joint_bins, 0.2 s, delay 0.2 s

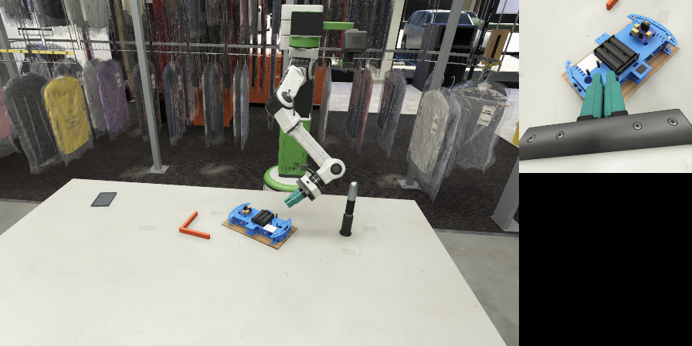R joints 20 80 -133 88 49 -95 -31, 903 -38 121, 32 -75 -57, -90 -43 7, 6. Torso joints 504. Base. Camera 1980 -78 810, -88 -7 -46, -8 100 2

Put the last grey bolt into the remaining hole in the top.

125 117 129 114 117 126 126 1 128 128 128 128
